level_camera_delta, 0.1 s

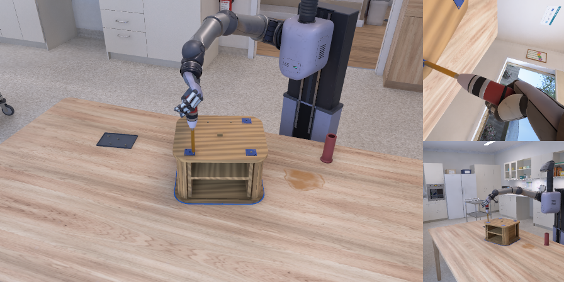R -83 554 969, -58 63 -52, 67 0 -75, 0, tips 15 43 100, 17 47 106, 4 36 100, -11 40 102. Base. Camera 912, 0 56 83, 100 -1 0

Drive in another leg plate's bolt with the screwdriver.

R500506498500500500500t508523485i499470483m500500500r500500500 B500500500
